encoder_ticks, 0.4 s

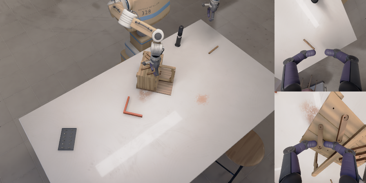R joints 120 18 -133 70 -68 35 -26, 493 -293 923, -1 -2 -100, -96 27 0, 16, tips 0 -17 130, 0 16 130. L joints 142 37 -130 105 -74 34 115, 385 325 1003, 0 0 -100, -83 55 0, 22, tips 0 19 130, 0 -19 130. Torso joints 439. Base. Camera 1189 -945 2135, -44 33 -84, 59 81 0
3408,2258,534,2840,1273,2450,1750,16,0,-17,130,0,16,130,3663,2473,568,3246,1205,2437,3362,22,0,19,130,0,-19,130,439,0,0,2048

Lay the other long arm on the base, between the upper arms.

3442,2251,528,2831,1247,2483,1729,17,0,-18,130,0,18,131,3587,2498,547,3291,1277,2343,3031,22,0,19,130,0,-19,130,437,0,0,2048
